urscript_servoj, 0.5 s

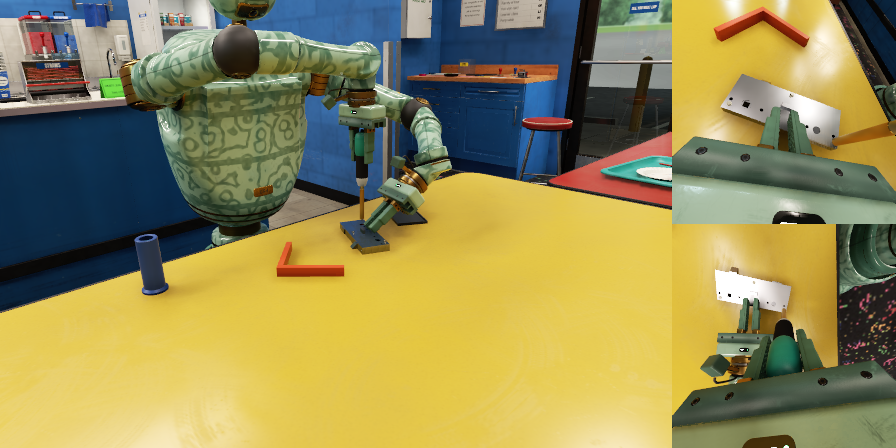R joints 115 -8 -97 84 -106 98 150, 420 119 175, 0 0 -100, -100 -1 0, 34. L joints 74 42 -82 88 140 -67 118, 490 85 31, -20 -76 -61, -97 25 0, 12. Torso joints 234. Base. Camera 1215 -625 411, -72 60 -35, 65 76 -3
servoj([2.0154, -0.1454, -1.7008, 1.4658, -1.8525, 1.7188, 2.6153]) # right
rq_move(176) # right
servoj([1.2864, 0.7308, -1.4397, 1.5288, 2.4499, -1.1645, 2.0581]) # left
rq_move(226) # left
set_torso([0.234])
set_base([0.000, 0.000, 0.0000])

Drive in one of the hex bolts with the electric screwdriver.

servoj([2.0100, -0.1456, -1.7065, 1.4693, -1.8607, 1.7098, 2.6223]) # right
rq_move(198) # right
servoj([1.2845, 0.7292, -1.4418, 1.5252, 2.4461, -1.1639, 2.0568]) # left
